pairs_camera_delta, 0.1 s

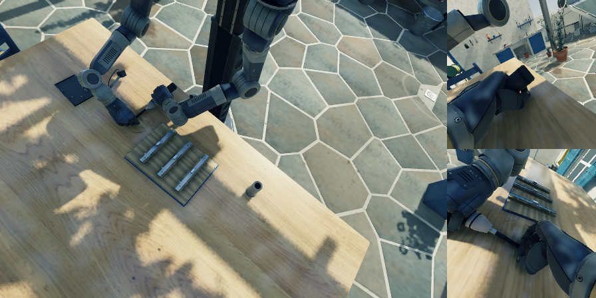R -393 -125 1005, 2 29 96, 67 71 -23, 0, tips 16 40 105, 20 53 108, 7 45 63, -10 43 56, -22 42 51. L -279 -255 1090, -23 -10 97, 54 82 21, 0, tips 36 -65 102, 20 -35 71, 5 -34 71, -9 -30 68, -21 -29 66. Base. Camera 907, 17 -42 -89

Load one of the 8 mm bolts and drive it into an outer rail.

R: position x=+1 y=+0 z=+0 rotation rx=+0.0 ry=-0.1 rz=-0.1 thumb thumb_x=+0 thumb_y=-3 thumb_z=+0 index index_x=+0 index_y=+3 index_z=+0 middle middle_x=+0 middle_y=+0 middle_z=+0 ring ring_x=+0 ring_y=+0 ring_z=+0 little little_x=+0 little_y=+0 little_z=+0 | L: position x=-1 y=+1 z=-1 rotation rx=-0.1 ry=-0.1 rz=-0.1 thumb thumb_x=-3 thumb_y=-10 thumb_z=-5 index index_x=+1 index_y=-9 index_z=-15 middle middle_x=-1 middle_y=-9 middle_z=-15 ring ring_x=-1 ring_y=-10 ring_z=-18 little little_x=-1 little_y=-11 little_z=-23 | base forward=+0 left=+0 turn_left=+0.0
